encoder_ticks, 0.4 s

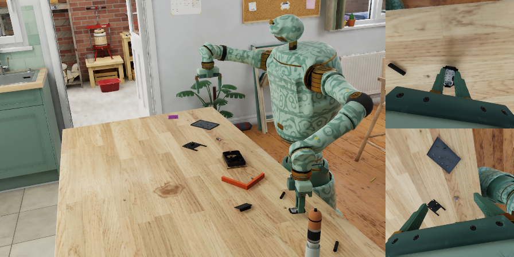R joints 107 59 -80 117 145 -127 19, 441 -269 1012, 0 0 -100, -100 8 0, 110. L joints 99 82 -112 77 118 -79 -2, 422 606 799, 0 1 -100, 31 95 0, 22. Torso joints 255. Base. Camera 1079 1593 1566, -26 -89 -37, -95 30 -6
3269,2722,1133,3383,3695,603,2263,110,3175,2978,773,2919,3385,1154,2028,22,255,0,0,2048

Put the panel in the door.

3269,2723,1133,3384,3695,603,2264,110,3201,2985,802,3094,3348,1076,2242,0,255,0,0,2048
